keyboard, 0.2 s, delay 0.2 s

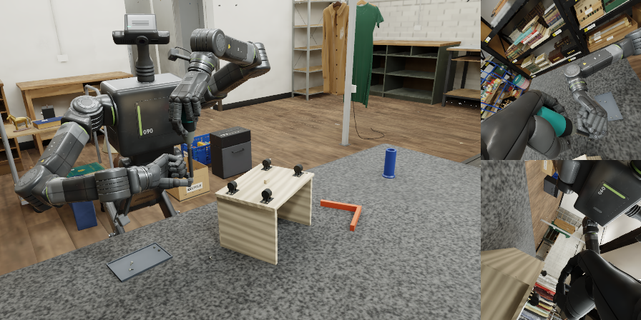R -137 388 898, 96 21 19, -19 -2 98, 0, tips 18 40 107, 19 52 108, 7 45 63, -10 43 56, -22 42 51. L -145 247 891, 0 100 1, 48 -1 88, 29, tips 15 -20 124, 24 -64 126, 6 -64 125, -10 -43 56, -22 -42 51. Base. Camera 600, -2 35 94, 100 4 0

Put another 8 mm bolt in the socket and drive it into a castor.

L> s1 q1 x15
